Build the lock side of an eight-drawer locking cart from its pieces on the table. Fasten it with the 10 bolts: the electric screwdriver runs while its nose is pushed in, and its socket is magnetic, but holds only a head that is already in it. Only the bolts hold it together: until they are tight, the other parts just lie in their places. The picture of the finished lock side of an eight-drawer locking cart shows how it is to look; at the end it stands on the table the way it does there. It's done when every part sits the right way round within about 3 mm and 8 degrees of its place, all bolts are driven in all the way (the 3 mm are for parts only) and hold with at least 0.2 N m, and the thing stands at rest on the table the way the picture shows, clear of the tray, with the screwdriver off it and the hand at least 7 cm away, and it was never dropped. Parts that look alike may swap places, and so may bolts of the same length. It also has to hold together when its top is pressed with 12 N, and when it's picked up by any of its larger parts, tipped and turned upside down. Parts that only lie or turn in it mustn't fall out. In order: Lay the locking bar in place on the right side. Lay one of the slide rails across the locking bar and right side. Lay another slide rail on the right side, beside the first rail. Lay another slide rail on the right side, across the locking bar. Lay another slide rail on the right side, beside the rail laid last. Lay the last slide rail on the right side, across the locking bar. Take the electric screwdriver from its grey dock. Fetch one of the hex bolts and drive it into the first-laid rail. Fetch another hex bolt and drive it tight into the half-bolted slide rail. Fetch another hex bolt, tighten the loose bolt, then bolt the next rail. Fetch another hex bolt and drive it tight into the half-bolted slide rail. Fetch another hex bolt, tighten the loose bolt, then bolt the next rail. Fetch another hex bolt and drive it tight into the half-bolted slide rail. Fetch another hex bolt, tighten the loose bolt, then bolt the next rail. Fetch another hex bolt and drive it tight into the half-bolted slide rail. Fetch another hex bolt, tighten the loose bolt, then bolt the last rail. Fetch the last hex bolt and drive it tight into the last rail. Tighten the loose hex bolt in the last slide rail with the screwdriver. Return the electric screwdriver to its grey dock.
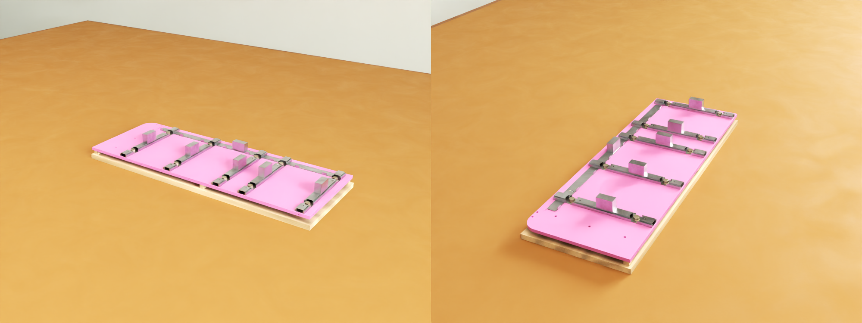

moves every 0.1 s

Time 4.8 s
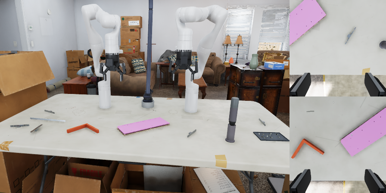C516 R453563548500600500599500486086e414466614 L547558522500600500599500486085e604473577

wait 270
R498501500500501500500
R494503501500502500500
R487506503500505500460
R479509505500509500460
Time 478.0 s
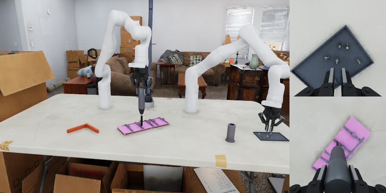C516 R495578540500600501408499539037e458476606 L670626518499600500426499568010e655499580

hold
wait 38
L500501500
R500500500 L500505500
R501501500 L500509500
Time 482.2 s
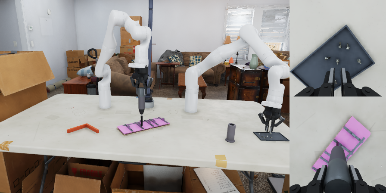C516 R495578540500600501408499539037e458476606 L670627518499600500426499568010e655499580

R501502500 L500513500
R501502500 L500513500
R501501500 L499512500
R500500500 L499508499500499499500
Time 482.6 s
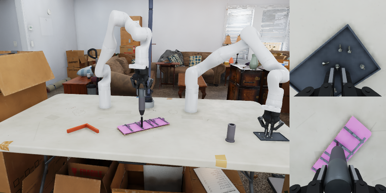C516 R496580540500600501408499539037e459476605 L670632518499600500426499568010e656502578

L500504499
L500501500500500500500
hold
L500501501500500500497
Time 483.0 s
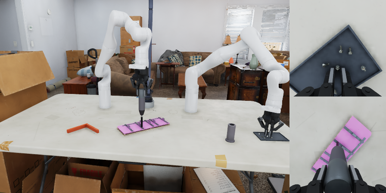C516 R496580540500600501408499539037e459476605 L670632518500600500426500567010e656502577

hold
hold
L500501500500500500504
hold
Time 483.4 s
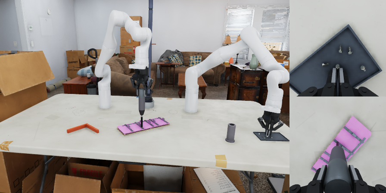C516 R496580540500600501408499539037e459476605 L670632518500600500426500567003e656502578

hold
R500499500
hold
L500498500500500500497
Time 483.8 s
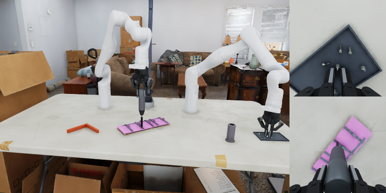C516 R496580540500600501408499539037e459476605 L670632518500600500426500567010e656502578

Le503502502
L500501500
L500503500500500500504
hold
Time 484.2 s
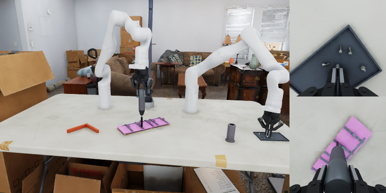C516 R496580540500600501408499539037e459476605 L670632518500600500426500567003e657503578

hold
hold
hold
L500498500500500500497
hold
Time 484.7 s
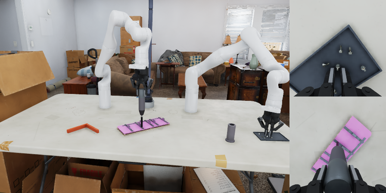C516 R496580540500600501408499539037e459476605 L670632518500600500426500567010e657503578

L500501500
L500502500500500500503
hold
L500501500
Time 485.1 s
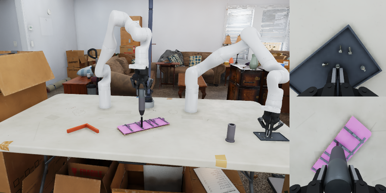C516 R496580540500600501408499539037e459476605 L670632518500600500426500567003e657503578

hold
hold
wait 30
L500499500
R501499500 L501495500
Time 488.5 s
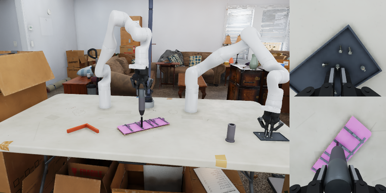C516 R496580540500600501408499539037e459476605 L670632518500600500426500567009e657503578

R501500500 L501487500
R501501500 L500477500
L499476500500499500500
R500500500 L498485500500498500500
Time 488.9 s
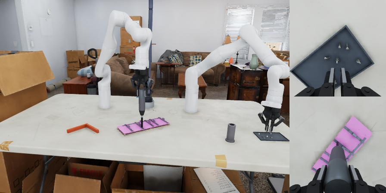C516 R496580540500600501408499539037e459476605 L670625518500600500426500567009e655498581

R500501500 L499497499500498500500
L499506500
L500509500
hold
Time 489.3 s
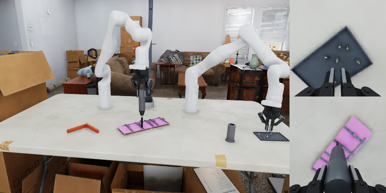C516 R496580540500600501408499539037e459476605 L670625518500600500425500566009e654499580

hold
hold
L500500500
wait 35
R500502500 L500504500
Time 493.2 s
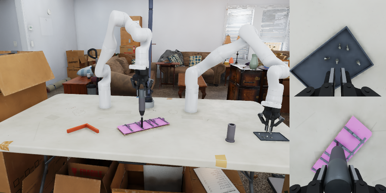C516 R496580540500600501408499539037e459476605 L670626518500600500425500566009e655499580

R500503500 L500508500500501500500
R500504500 L499513500
R500505500 L500513499500502500500
R500505500 L500511499
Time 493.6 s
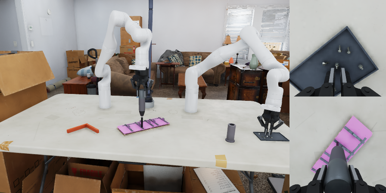C516 R496581540500600501408499539037e459477605 L670631518500600500426500567009e656501578

R500505500 L501508500
R500505500 L500504500
L500502500
hold
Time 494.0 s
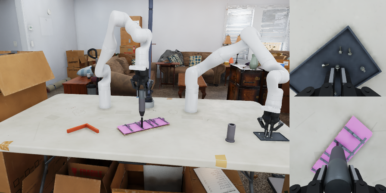C516 R496581540500600501408499539037e459477605 L670632518500600500426500567009e656502578

R499505500
hold
R500505500
hold
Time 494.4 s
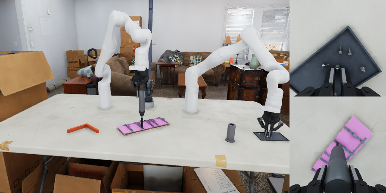C516 R496581540500600501408499539037e459477605 L670632518500600500426500567009e656502578

hold
R500505500
hold
hold
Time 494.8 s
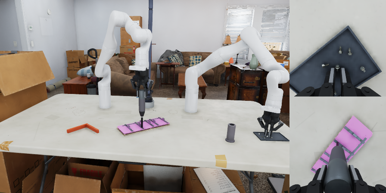C516 R496582540500600501408499539037e459477605 L670632518500600500426500567009e656502578

hold
R500505500
hold
hold
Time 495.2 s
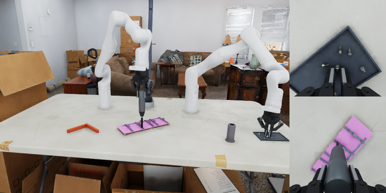C516 R496582540500600501408499539037e459477604 L670632518500600500426500567009e656502578

hold
hold
hold
R500505500
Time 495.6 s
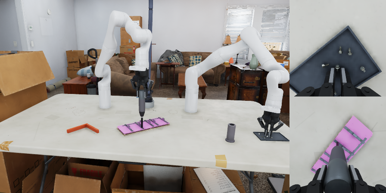C516 R496582540500600501408499539037e459477604 L670632518500600500426500567009e656502578

hold
hold
hold
hold
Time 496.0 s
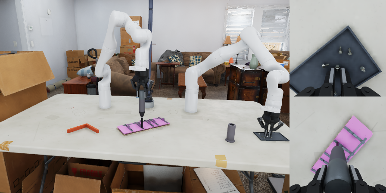C516 R496582540500600501408499539037e459477604 L670632518500600500426500567009e656502578

hold
hold
hold
hold
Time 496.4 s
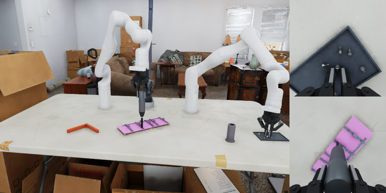C516 R496582540500600501408499539037e459477604 L670632518500600500426500567009e656502578

hold
hold
hold
hold
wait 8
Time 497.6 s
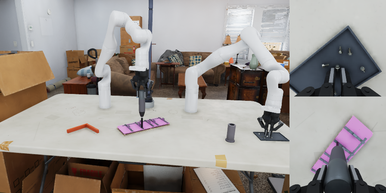C516 R496582540500600501408499539037e459477604 L670632518500600500426500567009e656502578

hold
hold
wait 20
L500501500500500500495
hold
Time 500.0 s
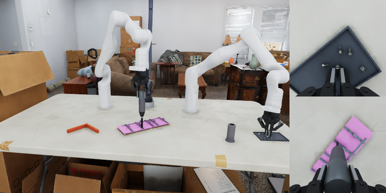C516 R496582540500600501408499539037e459477604 L670632518500600500426500567006e656502578

L500501500500500500494
hold
hold
hold
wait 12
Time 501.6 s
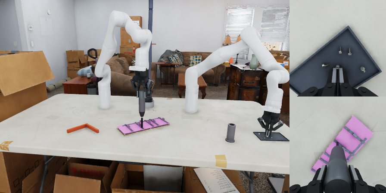C516 R496582540500600501408499539037e459477604 L670632518500600500426500567002e656502578

hold
hold
hold
hold
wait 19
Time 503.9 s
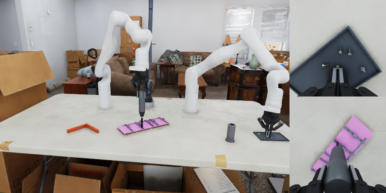C516 R496582540500600501408499539037e459477604 L670632518500600500426500567002e656502578

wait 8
L500496500
L500490500500499500500
L497478498500496501500
L492470496500492502500
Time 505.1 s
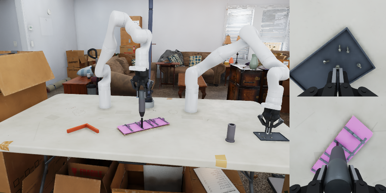C516 R496582540500600501408499539037e459477604 L669626518499600500424499564002e655500579

L483466493500486502500
L475465490500480503500
L468468488501476504500
L468470487501473505500
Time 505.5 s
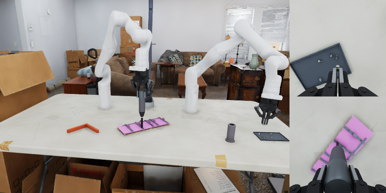C516 R496582540500600501408499539037e459477604 L658612513495600499408495539002e647492580

L467473487501473505500
L468473488502473505500
L467475489503473505500e483490497
L468477489503473505500
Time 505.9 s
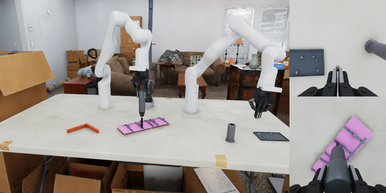C516 R496582540500600501408499539037e459477604 L646603509489599499401489505002e638486578

L468481492503473505500
L469484494503473505500
L470488497504473506500
L471489498504473506500
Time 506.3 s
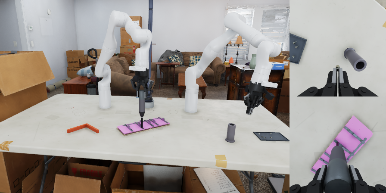C516 R496582540500600501408499539037e459477604 L632595507481598498410482460002e631482578

L471491500505474505500
L470493501505474505500
L470495503506474506500
L472496504506474506500
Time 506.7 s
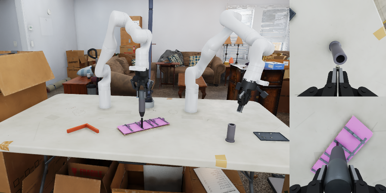C516 R496582540500600501408499539037e459477604 L620592508475597497433480428002e624479578

L471496505507474505500
L471498506507474505500
L470499507507474505500
L471502508508474506500
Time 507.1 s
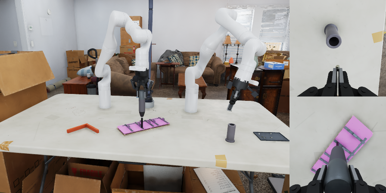C516 R496582540500600501408499539037e459477604 L607592511469595496467485407002e617475579

L472503508508474506500
L473504509508474506500
L474503509509475505500e491495504
L473504509510475506500
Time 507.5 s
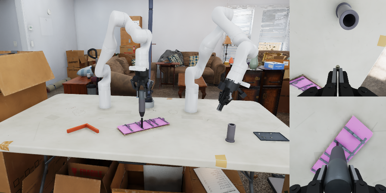C516 R496582540500600501408499539037e459477604 L597593514464593495500495400002e613473581

L473505509510475506500
L473506511510475506500
L474506511510475506500
L473507512511476506500
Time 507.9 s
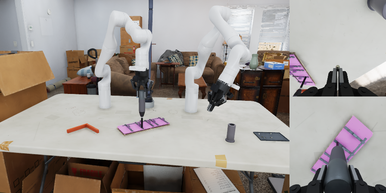C516 R496582540500600501408499539037e459477604 L585596520457590495540513409002e608472581

L474507512512476506500
L474508513512476506500
L475508513512476506500
L473508513512476506500
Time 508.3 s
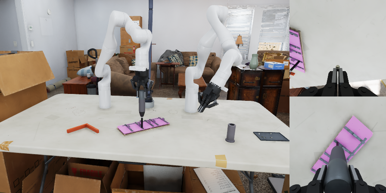C516 R496582540500600501408499539037e459477604 L573599525452587494566532432002e605471581

L473507512513477506500
L473508512514477506500
L473508512514477506500
L473508512514477506500e498501497
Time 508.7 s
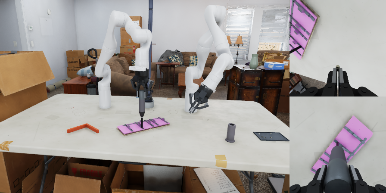C516 R496582540500600501408499539037e459477604 L562603530447584494580549466002e601471580

L474507513514477507500
L473507513515478507500
L473508513515478507500
L472509512515478506500
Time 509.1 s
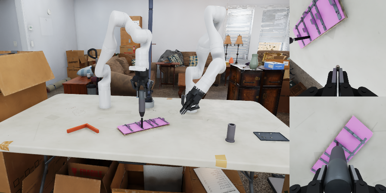C516 R496582540500600501408499539037e459477604 L550606536441580494580559505002e600472577

L472509512516478507500
L472508512516479507500
L473507512516479507500
L473507512517479506500
